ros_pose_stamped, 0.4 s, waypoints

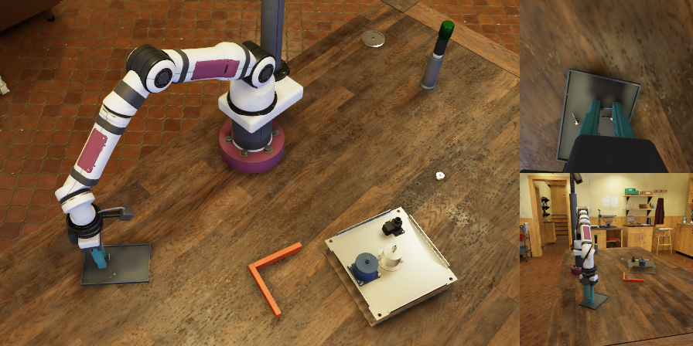R 10 -476 775, 0 0 -100, -84 55 0, 16. Camera 673 -657 1880, -42 44 -79, 70 71 2
pose: {position: {x: 0.0100, y: -0.4758, z: 0.7751}, orientation: {x: 0.475, y: -0.880, z: 0.000, w: 0.002}}
gripper: {position: 0.0162}

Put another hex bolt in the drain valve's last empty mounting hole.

pose: {position: {x: 0.0117, y: -0.4754, z: 0.7822}, orientation: {x: 0.483, y: -0.876, z: 0.000, w: 0.002}}
gripper: {position: 0.0097}
